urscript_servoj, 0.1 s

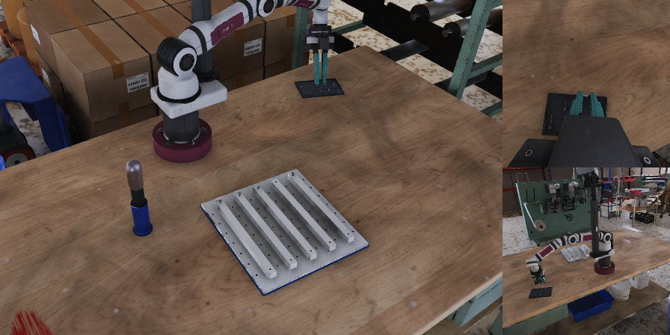R joints -99 72 40 -54 104 94, 12 506 61, 41 -22 -89, -40 -92 4, 12. Camera 1101 -553 968, -61 45 -65, 57 82 3
servoj([-1.7254, 1.2631, 0.6896, -0.9474, 1.8127, 1.6454])
rq_move(216)

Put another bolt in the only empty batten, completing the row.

servoj([-1.7418, 1.3611, 0.5334, -0.9209, 1.8054, 1.6379])
